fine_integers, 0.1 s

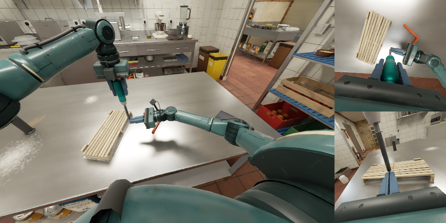R 549 0 99, 26 95 -16, 96 -27 0, 2. L 554 11 274, 1 0 -100, -27 -96 0, 35. Base. Head -21 42. Camera 108 -30 528, 69 -26 -67, -35 -93 0
54910,-4,9949,-15384,-11700,-13081,167,55404,1129,27367,31115,-4215,127,3461,0,0,0,-3626,7328

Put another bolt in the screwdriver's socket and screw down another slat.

55120,32,10044,-15374,-11695,-13095,0,55382,1142,27422,31124,-4216,124,0,0,12,0,-3621,7328
